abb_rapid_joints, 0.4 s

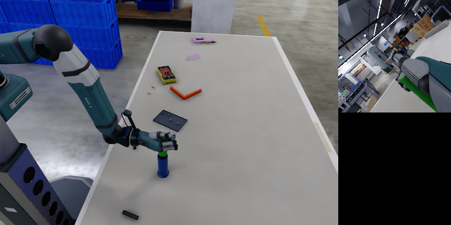R joints 95 69 97 -77 90, 37 -683 958, 53 -85 1, -85 -53 0, 0, tips 66 95 79, 22 52 83, 5 52 82. Torso joints 710. Base. Camera -520 -728 1551, 74 10 -66, 13 -99 0
MoveAbsJ [94.8,69.2,97.4,-76.7,90.2], vmax, fine, tool0;
g_MoveTo 0.0;
Set_thumb [65.7,95.1,79.2];
Set_index [22.1,52.1,83.3];
Set_middle [5.0,52.0,82.3];
Set_torso [710.3];
Set_base [0.0,0.0,0.0];

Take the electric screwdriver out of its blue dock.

MoveAbsJ [94.8,65.3,100.4,-75.7,90.1], vmax, fine, tool0;
Set_thumb [63.7,95.7,79.5];
Set_index [22.1,50.0,78.2];
Set_middle [4.9,49.6,77.0];
